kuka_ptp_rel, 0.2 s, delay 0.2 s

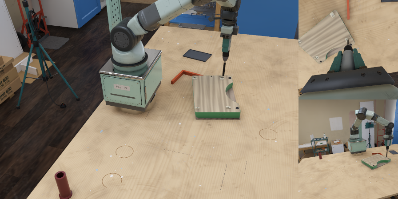R joints 3 53 61 103 -54 59 84, 380 269 977, -1 1 -100, 8 100 1, 32. Camera 557 -1236 1749, -30 76 -58, 94 34 -5

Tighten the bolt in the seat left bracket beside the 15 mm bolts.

PTP_REL {A1 0.32, A2 -0.14, A3 -0.16, A4 0.78, A5 -0.21, A6 -0.57, A7 0.24}
GRIP(22.9)
